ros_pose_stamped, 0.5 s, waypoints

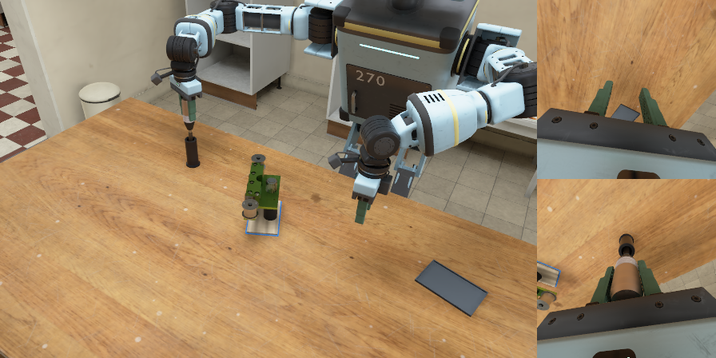R 445 -502 193, 0 -1 -100, -34 -94 1, 37. L 557 127 182, -1 0 -100, -99 -10 1, 44. Base. Camera 1327 321 861, -68 -40 -61, -53 85 3
right_pose: {position: {x: 0.4453, y: -0.5018, z: 0.1931}, orientation: {x: 0.985, y: -0.172, z: -0.002, w: 0.004}}
right_gripper: {position: 0.0369}
left_pose: {position: {x: 0.5572, y: 0.1267, z: 0.1825}, orientation: {x: 0.743, y: -0.669, z: -0.002, w: 0.003}}
left_gripper: {position: 0.0445}
base: {forward: 0.0000, left: 0.0000, turn_left: 0.000}

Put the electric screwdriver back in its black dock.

right_pose: {position: {x: 0.4453, y: -0.5019, z: 0.1508}, orientation: {x: 0.985, y: -0.173, z: -0.001, w: 0.004}}
right_gripper: {position: 0.0269}
left_pose: {position: {x: 0.5570, y: 0.1269, z: 0.1826}, orientation: {x: 0.743, y: -0.669, z: -0.002, w: 0.003}}
